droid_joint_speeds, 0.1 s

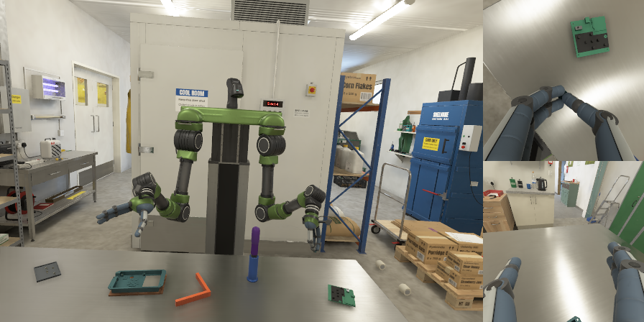R joints 19 9 126 38 -76 67, 642 -350 1053, 87 -35 -34, -30 -94 18, 126, tips 0 -75 145, 12 74 147, -12 74 147. L joints 39 -5 133 41 -98 117, 420 394 886, 22 13 -97, 79 -60 10, 0, tips 0 7 144, 12 -7 146, -12 -6 146. Torso joints 550. Base. Camera 1473 0 1433, -98 5 -17, 4 100 6

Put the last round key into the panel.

[0.13, 0.12, 0.06, -0.10, 0.36, 0.10, 0.00, 0.000, 0.000, 0.000, 0.000, 0.000, 0.000, 0.000, 0.000, 0.000, -0.37, 0.02, 0.25, 0.10, 0.14, -0.09, 1.00, 0.000, 0.000, 0.000, 0.000, 0.000, 0.000, 0.000, 0.000, 0.000, 0.000, 0.000, 0.000, 0.00]
